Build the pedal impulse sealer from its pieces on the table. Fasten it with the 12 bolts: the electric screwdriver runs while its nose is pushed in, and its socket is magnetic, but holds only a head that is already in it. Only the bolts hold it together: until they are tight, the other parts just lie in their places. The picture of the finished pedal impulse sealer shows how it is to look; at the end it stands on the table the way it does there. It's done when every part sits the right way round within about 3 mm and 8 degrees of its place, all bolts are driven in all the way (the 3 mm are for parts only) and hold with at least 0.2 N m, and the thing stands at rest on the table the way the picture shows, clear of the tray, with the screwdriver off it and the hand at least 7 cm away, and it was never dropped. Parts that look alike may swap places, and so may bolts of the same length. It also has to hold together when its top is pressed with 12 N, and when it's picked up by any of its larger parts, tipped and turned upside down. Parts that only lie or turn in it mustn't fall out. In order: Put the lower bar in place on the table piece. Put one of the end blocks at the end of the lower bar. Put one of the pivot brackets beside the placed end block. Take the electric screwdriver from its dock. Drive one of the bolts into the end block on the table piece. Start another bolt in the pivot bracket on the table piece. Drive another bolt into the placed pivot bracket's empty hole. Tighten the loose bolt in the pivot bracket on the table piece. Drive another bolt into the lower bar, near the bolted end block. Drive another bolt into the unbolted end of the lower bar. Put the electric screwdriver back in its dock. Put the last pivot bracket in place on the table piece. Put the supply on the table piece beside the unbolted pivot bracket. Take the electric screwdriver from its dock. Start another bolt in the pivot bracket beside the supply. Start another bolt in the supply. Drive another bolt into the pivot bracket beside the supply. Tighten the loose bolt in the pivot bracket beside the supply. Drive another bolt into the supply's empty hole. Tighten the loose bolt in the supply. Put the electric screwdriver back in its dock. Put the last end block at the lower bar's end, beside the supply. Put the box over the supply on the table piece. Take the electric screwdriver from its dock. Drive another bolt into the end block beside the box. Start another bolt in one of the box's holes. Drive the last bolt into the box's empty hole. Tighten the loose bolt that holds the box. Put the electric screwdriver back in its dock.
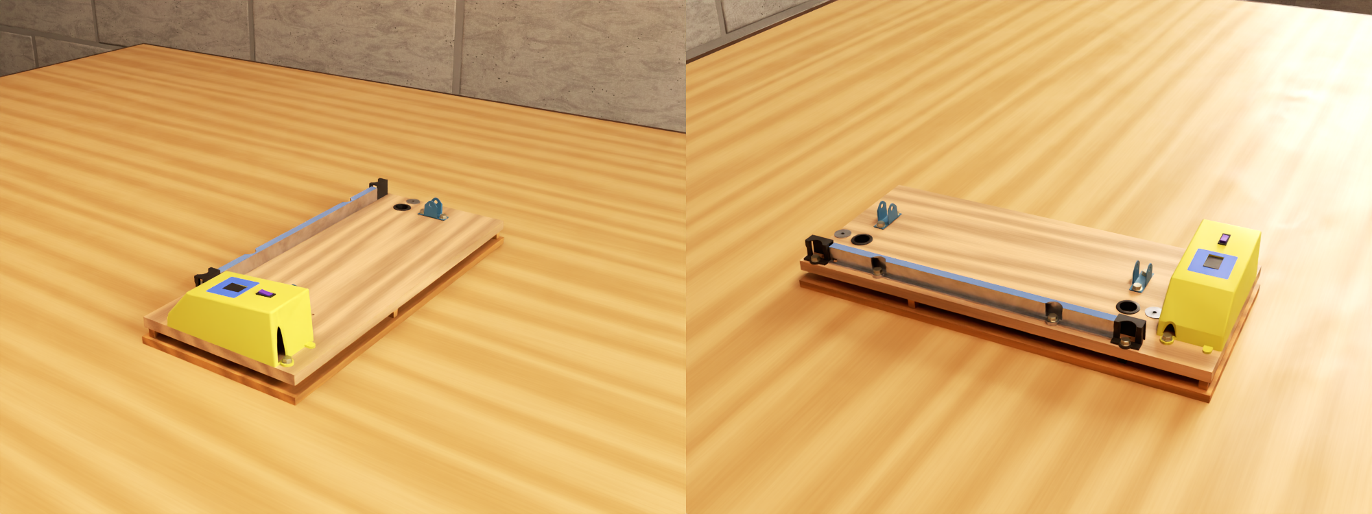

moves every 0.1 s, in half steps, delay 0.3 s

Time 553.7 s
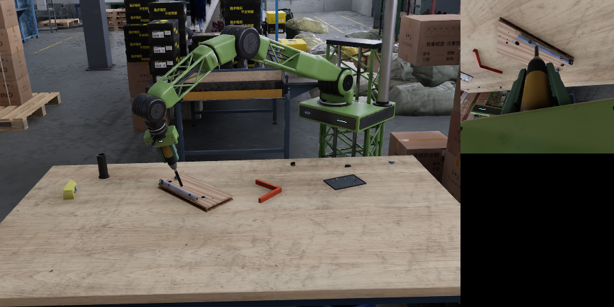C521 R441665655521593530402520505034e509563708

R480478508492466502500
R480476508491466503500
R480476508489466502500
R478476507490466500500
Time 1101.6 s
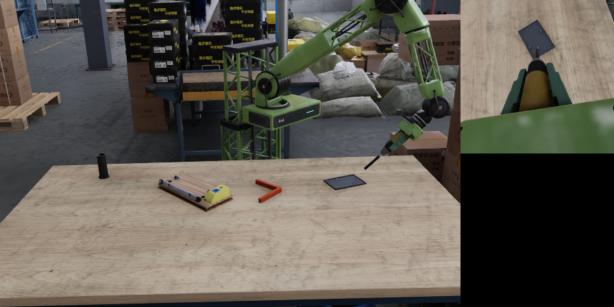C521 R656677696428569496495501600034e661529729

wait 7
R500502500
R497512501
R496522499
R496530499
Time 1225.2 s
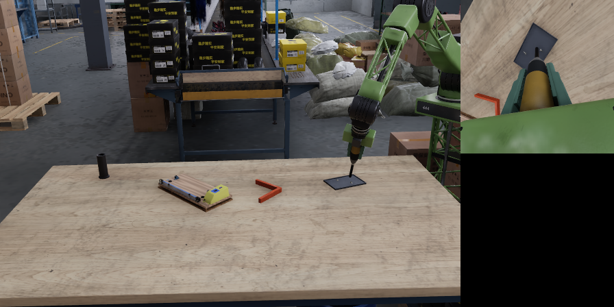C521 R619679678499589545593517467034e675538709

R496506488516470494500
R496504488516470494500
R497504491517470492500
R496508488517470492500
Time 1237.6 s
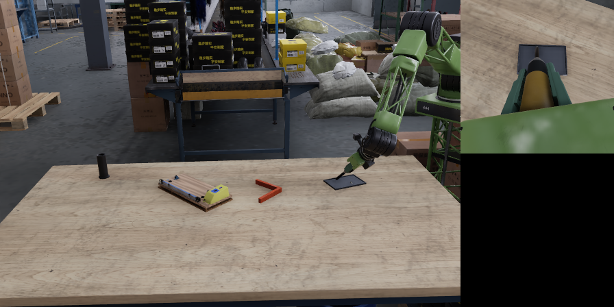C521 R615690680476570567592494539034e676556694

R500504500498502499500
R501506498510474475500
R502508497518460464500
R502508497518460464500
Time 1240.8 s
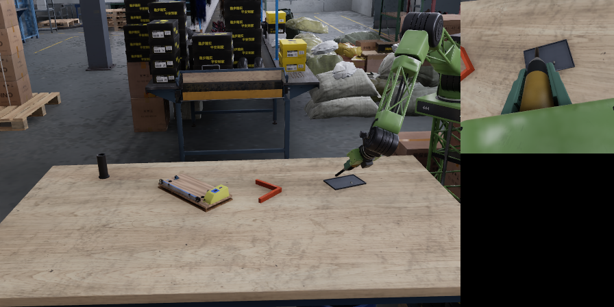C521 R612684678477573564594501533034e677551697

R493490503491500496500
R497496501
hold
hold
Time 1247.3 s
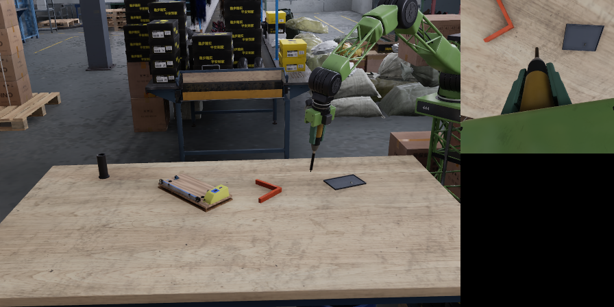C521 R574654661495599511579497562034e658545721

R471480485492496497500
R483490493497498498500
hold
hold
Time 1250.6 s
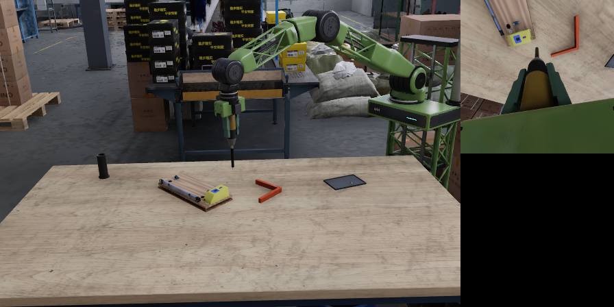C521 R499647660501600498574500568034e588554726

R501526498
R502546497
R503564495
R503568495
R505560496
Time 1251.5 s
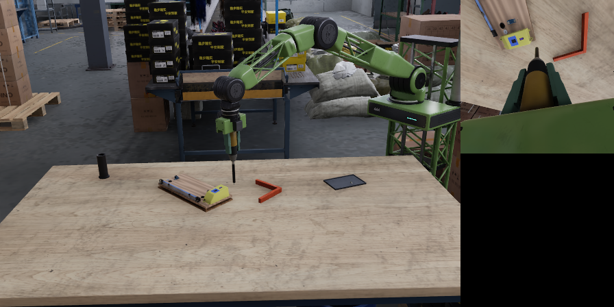C521 R500665659502600498574500568034e586562723

hold
hold
hold
hold
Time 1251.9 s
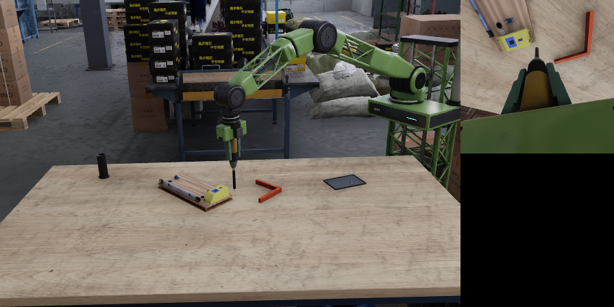C521 R500669659502600498574500568034e586563723

hold
hold
hold
hold
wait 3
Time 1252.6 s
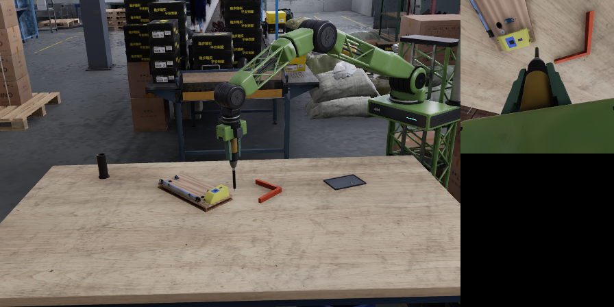C521 R500669659501600498574500568034e586563723

hold
hold
hold
hold
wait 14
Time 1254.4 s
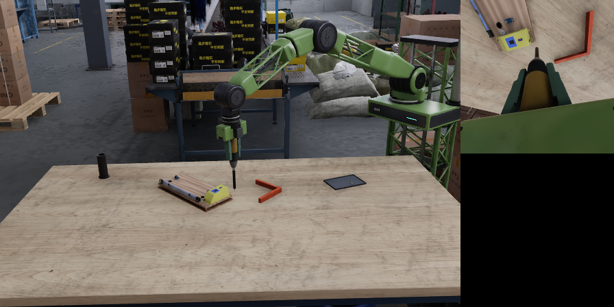C521 R500669659501600498574500568034e586563723

hold
hold
hold
hold
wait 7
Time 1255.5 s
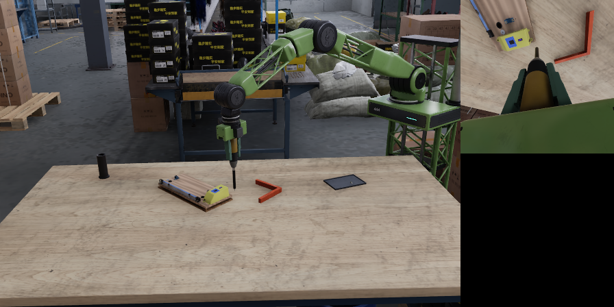C521 R500669659501600498574500568034e586563723

hold
hold
hold
hold
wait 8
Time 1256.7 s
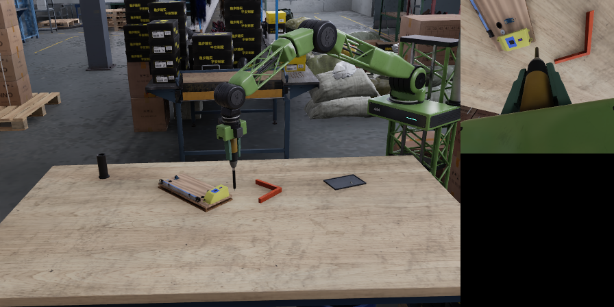C521 R500669659501600498574500568034e586563723

hold
hold
hold
hold
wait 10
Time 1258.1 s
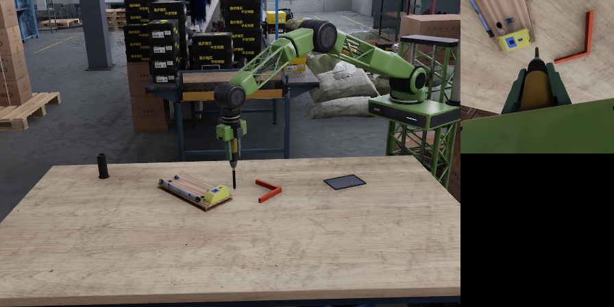C521 R500669659501600498574500568034e586563723

hold
hold
hold
hold
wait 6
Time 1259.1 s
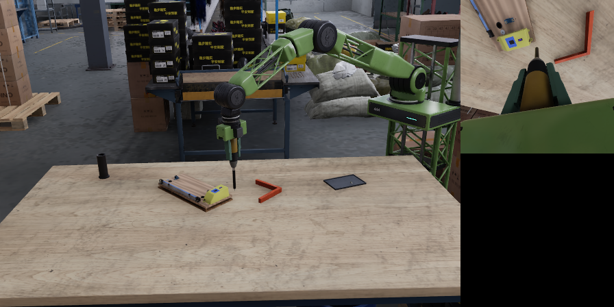C521 R500669659501600498574500568034e586563723

hold
hold
hold
hold
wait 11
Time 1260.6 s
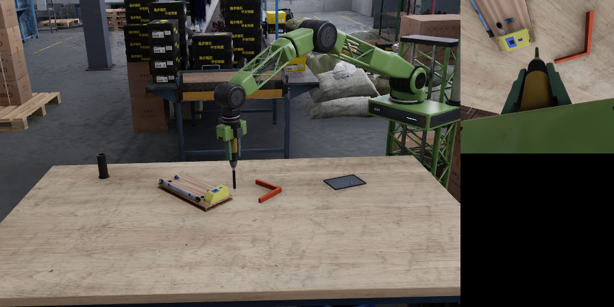C521 R500669659501600498574500568034e586563723

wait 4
R496500502
R492502504
R487506508
R485510511
R482512512
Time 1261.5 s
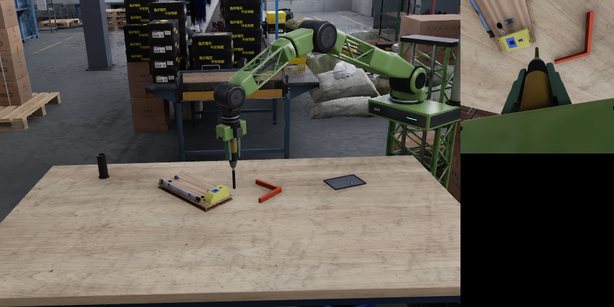C521 R499669659501600498574500568034e585564723

R482512509
R485510504
R490506500
R494502498
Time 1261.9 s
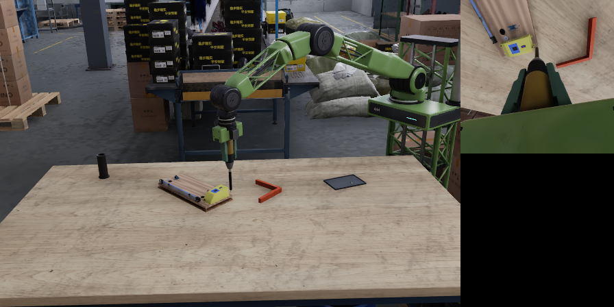C521 R495672662502600498574500568034e582568724

hold
hold
hold
hold
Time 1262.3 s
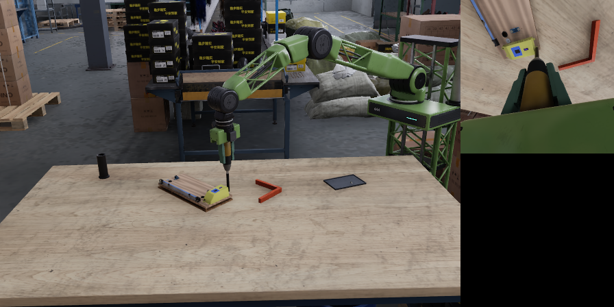C521 R494673662502600498574500568034e581570724

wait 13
R501500498
R501502498
R500502500
R499502502
R500502500
R500502500
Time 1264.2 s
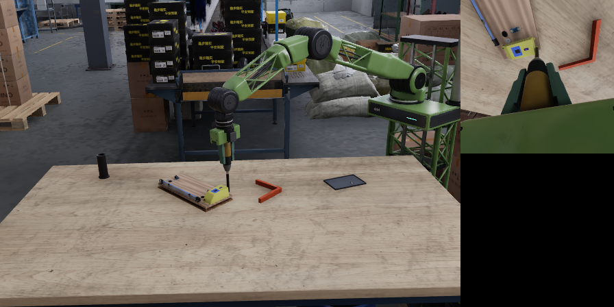C521 R494674661501600498574500568034e581570724

R500502500
hold
R500500500
R500500500
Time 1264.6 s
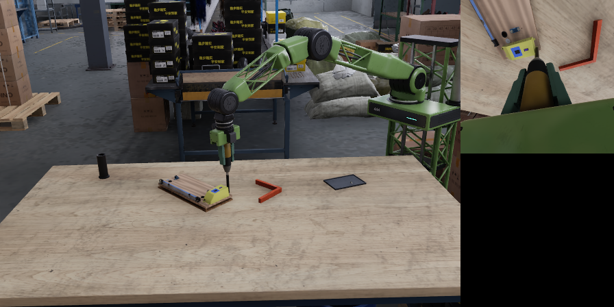C521 R494674661501600498574500568034e581571724

R501502498
hold
R500498500
hold
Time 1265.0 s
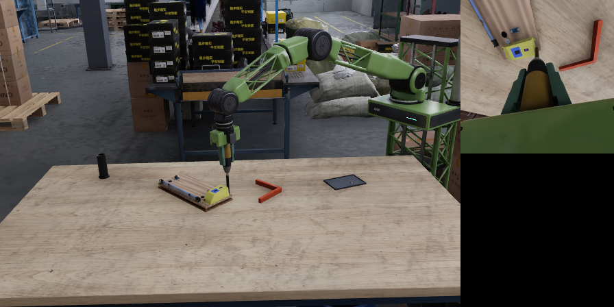C521 R494675661501600498574500568034e581571724

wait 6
R501498498
R503500495
R505500496
R503500499
R501500503
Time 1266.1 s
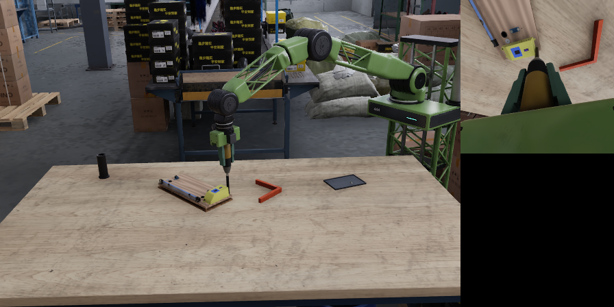C521 R494675661501600498574500568034e581571724

R498500503
R496500502
R496500499
R497500498
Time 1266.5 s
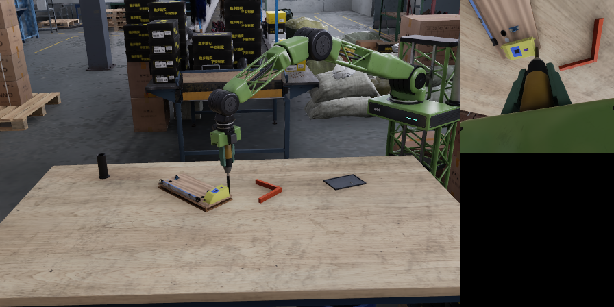C521 R494675661501600498574500568034e581571724

R499500497
R502500497
R504498498
R504498501
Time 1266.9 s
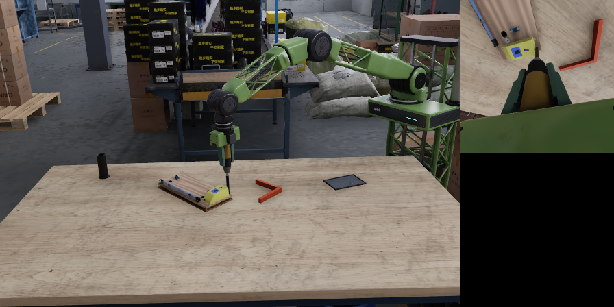C521 R493675661502600498574500568034e581572724

hold
R501500503
R498500503
hold
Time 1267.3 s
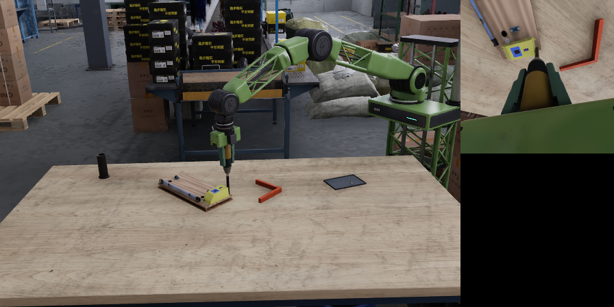C521 R494675661501600498574501568034e581571724

R498500499
hold
R501500498
R503502499
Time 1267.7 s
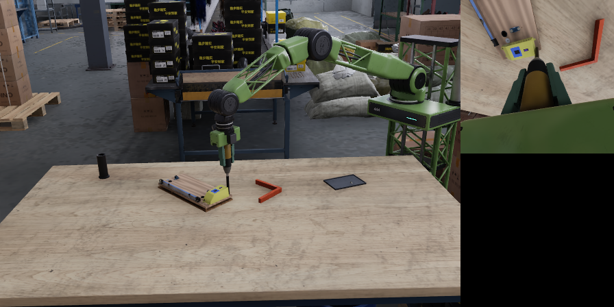C521 R494675661501600498574500568034e581571724

R503504499
R502506501
hold
R501506498
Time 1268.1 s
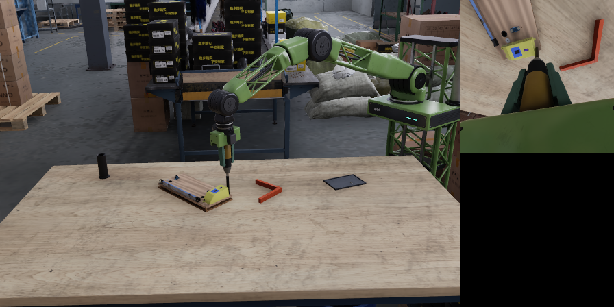C521 R494675661501600498574500568034e581571724

hold
R500508500
R502506501
hold
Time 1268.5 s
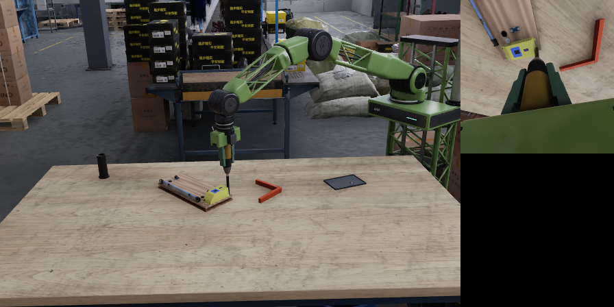C521 R494676661501600499574500568034e581572723

hold
hold
hold
hold
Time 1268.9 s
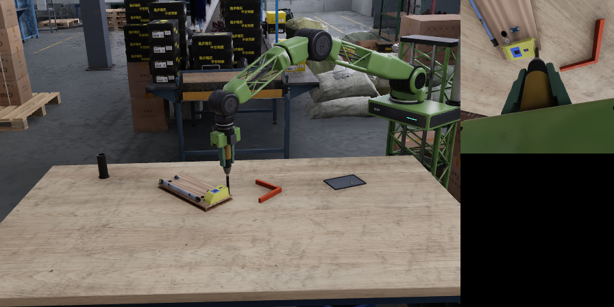C521 R494676661501600498574501568034e581571723

hold
hold
R501504498
R501502498
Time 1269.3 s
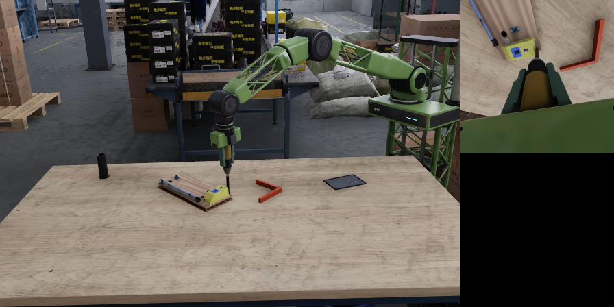C521 R494676661501600498574501568034e581571724

R501500498
R501498498
hold
hold
hold
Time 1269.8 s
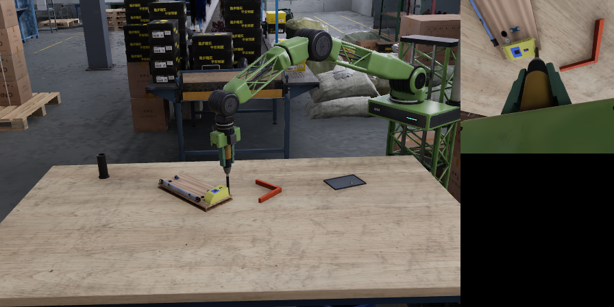C521 R494675661501600499574500568034e581572723

hold
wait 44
R504498501497500501500
R506498502495498504500
R508498506493500507500
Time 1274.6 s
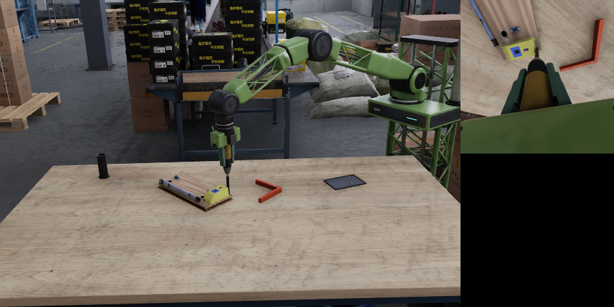C521 R494675661501600499574500568034e581572723

R509498508490500508500
R510498510489500509500
R510500510489500509500
R512500511488500511500
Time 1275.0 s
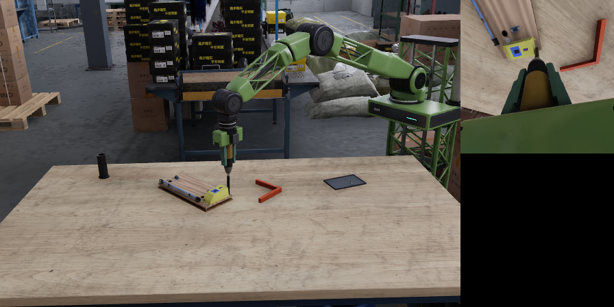C521 R495675662496600494573507568034e584564725

R512500511489500509500
R512500511490500508500
R510500510490500508500
R510500510490500508500
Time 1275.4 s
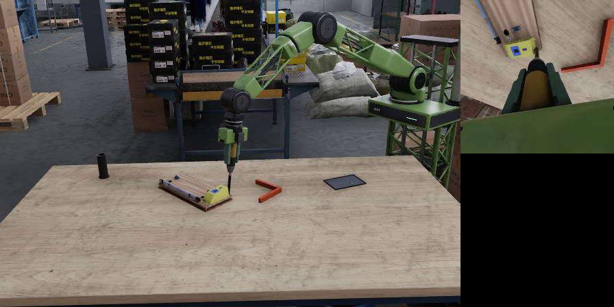C521 R498676664487598486572519567034e587554729

R509500508492500509500
R509500508493500507500
R509500508493498507500
R509500508491498506500
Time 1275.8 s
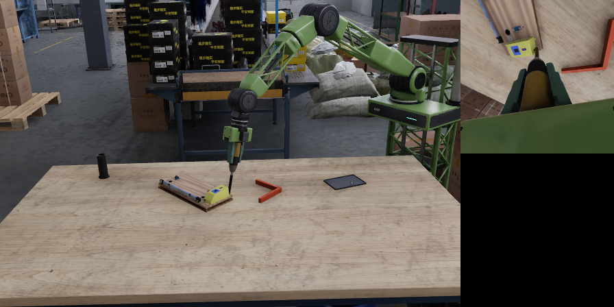C521 R500676666480596479570529565034e589547732

R509500508493500507500
R509498508495500507500
R508496506498500503500
R507494505499500502500
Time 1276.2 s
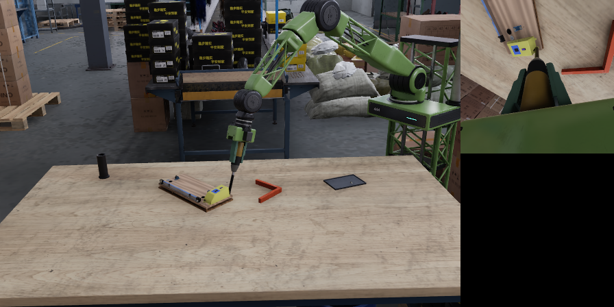C521 R502677667475593473568537563034e590543734

R505492503
R503488502501500498500
R502488501
hold
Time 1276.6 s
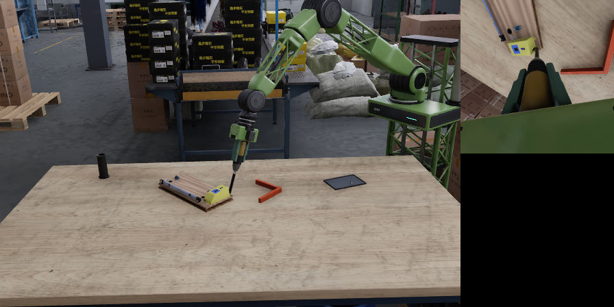C521 R503676669474592472567538563034e592541735

hold
hold
hold
hold
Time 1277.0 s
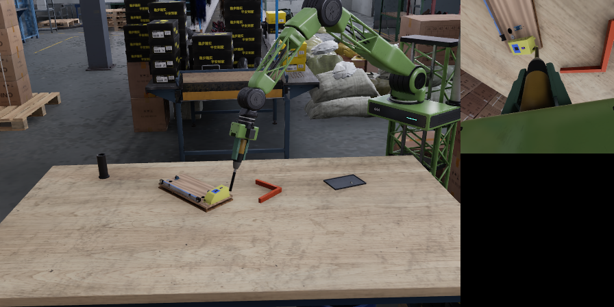C521 R503675669474593472568538563034e592540735

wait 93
R506494502
R513490502
R519486504
R524486504
R521488505
R518488502
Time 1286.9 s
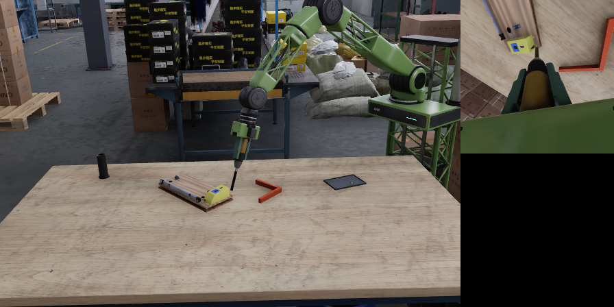C521 R506673669474593472568538563034e594538735

R515492503
R512492503
R505494503
hold
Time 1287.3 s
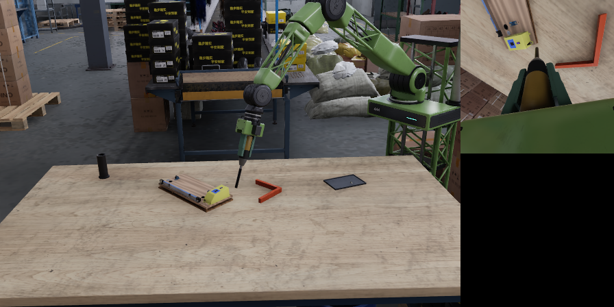C521 R510671670474593472568538563034e596534736

R500498500
hold
hold
hold
hold
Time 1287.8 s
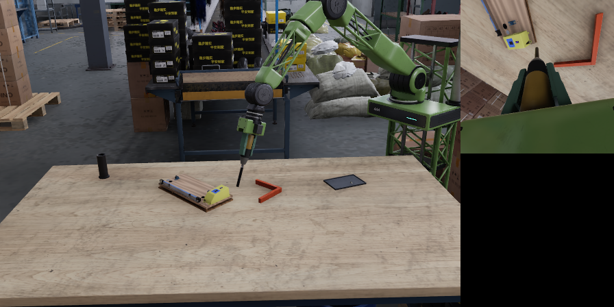C521 R511671670474593472568538563034e597533736

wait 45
R505488503500502500500
R513476506499504497500
R531476514497510491500
R547490523496520485500
R552496526494526481500
R550500522493528478500
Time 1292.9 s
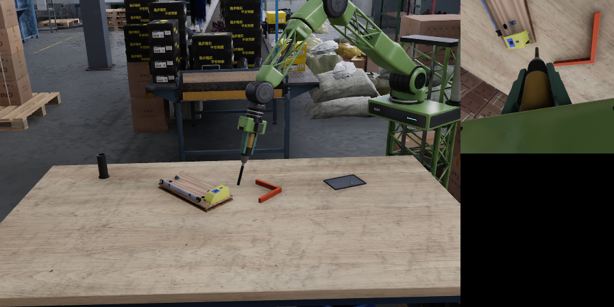C521 R513668671475593473570537561034e599529737

R543504519493528478500
R538506516492530480500
R533504515492530480500
R533504515495530479500
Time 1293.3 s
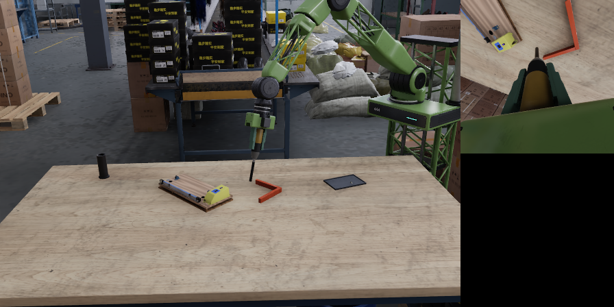C521 R524667676483595472585528544034e601525740

R533506515495530479500
R533504515494530481500
R532504517494530481500
R533504515495530479500
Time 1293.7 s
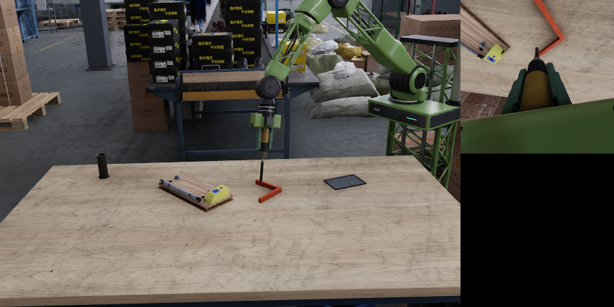C521 R531669679491595470596516521034e602523742

R533506515493530478500
R533504515495530479500
R533504515495530479500
R534502511495528479500
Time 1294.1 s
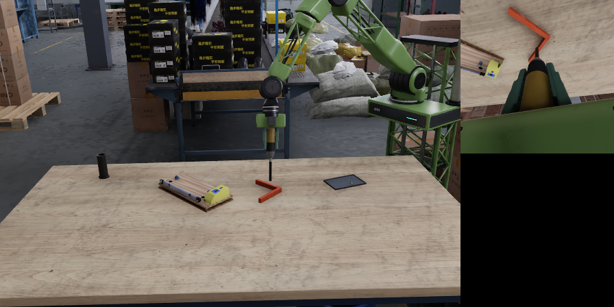C521 R539670683499594467600500495034e602521745

R533502513496528478500
R533502513497530479500
R531504514497530479500
R530504516496530478500
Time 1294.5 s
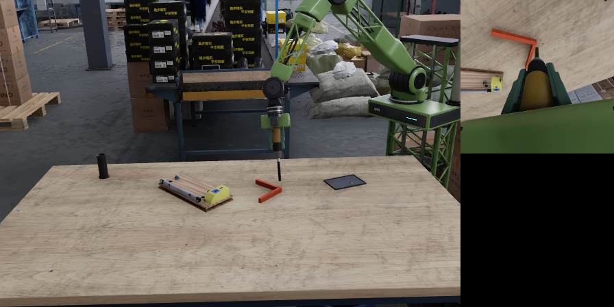C521 R545671685505593463596486475034e602520747

R530502516496530478500
R533502515497528479500
R533504515497528479500
R530504516497530479500
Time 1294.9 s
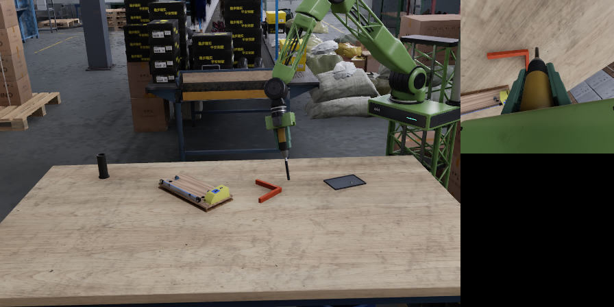C521 R552672689511591459584470454034e601519749

R530504516499530477500
R531504514499528477500
R531504514499528477500
R530504513500530478500
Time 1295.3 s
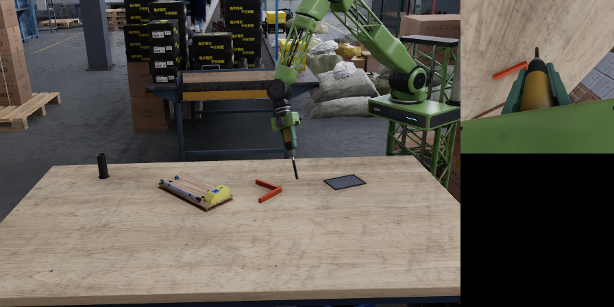C521 R559673692515588455565457437034e601518751

R531502514500530478500
R530502513499528477500
R530502513499528477500
R530504513500528478500
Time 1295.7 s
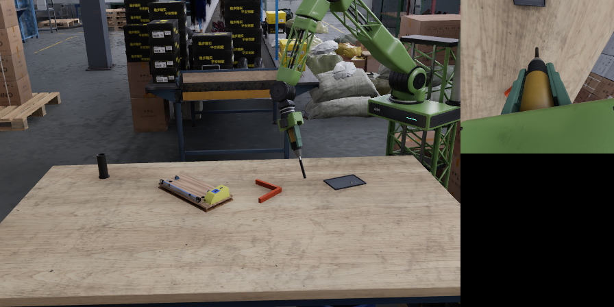C521 R566675695519585451541448425034e600518753

R531502514500528478500
R531502514501528477500
R533504513501528477500
R533506513500528478500
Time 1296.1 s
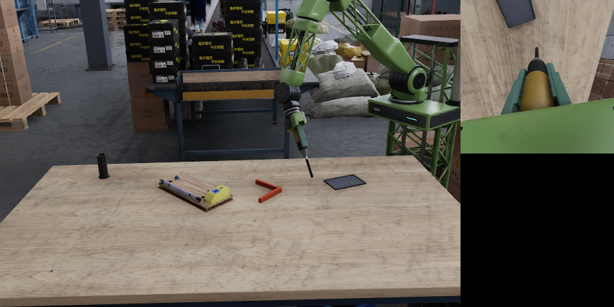C521 R574676698522581446511443419034e600517755

R531504514500530478500
R530504516501530477500
R529502515501528477500
R529502515501528477500
